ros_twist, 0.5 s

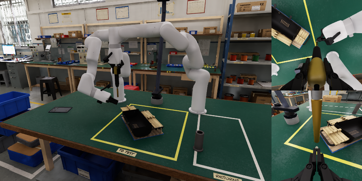R 286 -244 85, -28 86 -42, 95 31 0, 2. L 278 -219 317, 0 0 -100, -22 -98 0, 35. Camera 1280 342 530, -88 -37 -30, -38 92 -2

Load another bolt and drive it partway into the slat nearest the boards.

right_twist: {linear: {x: 0.000, y: 0.000, z: 0.000}, angular: {x: 0.00, y: 0.00, z: 0.00}}
right_gripper: {position: 0.000}
left_twist: {linear: {x: 0.000, y: -0.001, z: -0.033}, angular: {x: 0.00, y: 0.00, z: 0.00}}
left_gripper: {position: 0.000}
